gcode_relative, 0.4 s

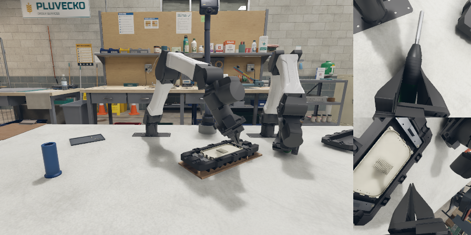R 398 43 89, 4 52 -85, -5 85 52, 2. L 236 318 20, -42 33 -85, 61 79 0, 35. Camera 1019 -143 312, -97 -3 -22, -3 100 0

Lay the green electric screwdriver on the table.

T1 G91 G1 X0.2 Y0.2 Z0.8
T2 G91 G1 X0.2 Y0.0 Z-2.4 A0.0 B0.0 C0.0 S24.7
